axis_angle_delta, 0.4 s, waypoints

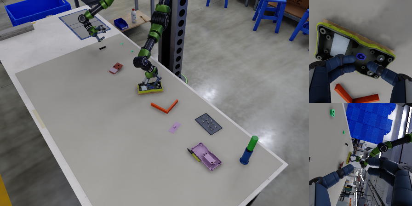R 477 -134 878, -42 91 0, -32 -15 94, 28, tips 0 -23 130, 12 23 131, -12 22 130. L 471 517 792, 1 7 -100, -99 15 0, 23, tips 0 22 130, 12 -18 130, -12 -18 130. Base. Camera 1227 1579 1995, -41 -56 -73, -81 59 0

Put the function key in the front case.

right position: 0.0 0.0 0.0; rotation: 0.97 -0.04 -0.23 0.1; gripper: 2.8; thumb: 0.0 0.0 0.0; index: 0.0 0.0 0.0; middle: 0.0 0.0 0.0
left position: 0.1 0.1 2.1; gripper: 2.1; thumb: 0.0 -0.2 -0.1; index: 0.0 0.0 0.0; middle: 0.0 0.0 0.0
base: 0.0 0.0 0.0
